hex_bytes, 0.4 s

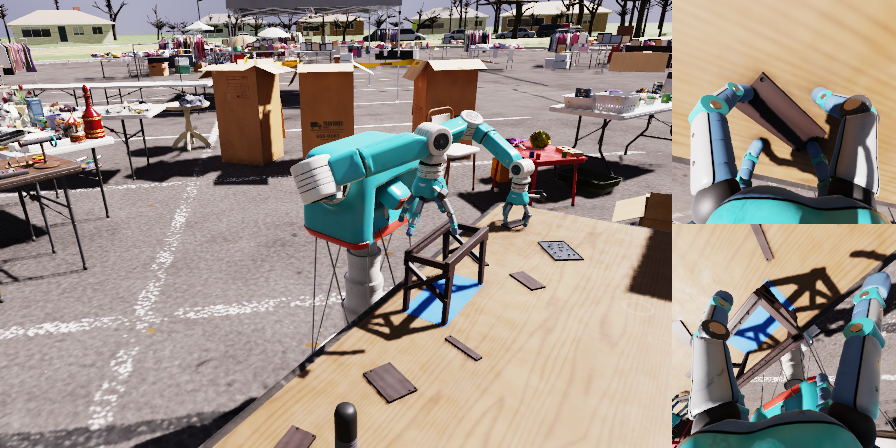R 216 444 1071, -1 100 0, -80 -1 60, 126, tips 0 -72 123, 92 0 112, 0 72 124, -92 0 112. L 697 706 1721, 0 100 0, 50 0 -87, 78, tips 0 46 123, 50 0 123, 0 -45 123, -50 0 123. Base. Camera 722, -1 38 93, 100 2 0

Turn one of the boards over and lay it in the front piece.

8008008008008008000008008008008008008008008008008008008007FD8037728008008005CF8008008007E6800800800800800826800800800800800
